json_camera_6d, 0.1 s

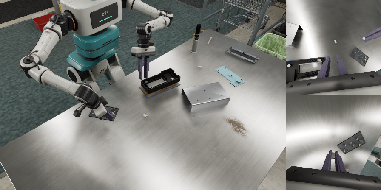R -169 107 1151, 28 43 86, -51 -69 51, 13. L 2 -103 1267, -1 94 33, -82 18 -54, 26. Base. Camera 1745, 1 -71 -70
{"right": {"position": [-0.169, 0.107, 1.151], "rotation": [-0.811, 0.585, -0.027, -0.514, -0.688, 0.512], "gripper": 0.013}, "left": {"position": [0.002, -0.103, 1.267], "rotation": [0.566, 0.273, -0.778, -0.824, 0.181, -0.537], "gripper": 0.026}, "base": [0.000, 0.000, 0.000]}

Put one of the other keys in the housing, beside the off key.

{"right": {"position": [-0.136, 0.071, 1.172], "rotation": [-0.637, 0.769, -0.058, -0.692, -0.536, 0.483], "gripper": 0.006}, "left": {"position": [-0.015, -0.100, 1.251], "rotation": [0.283, 0.226, -0.932, -0.959, 0.059, -0.277], "gripper": 0.030}, "base": [0.000, 0.000, 0.000]}
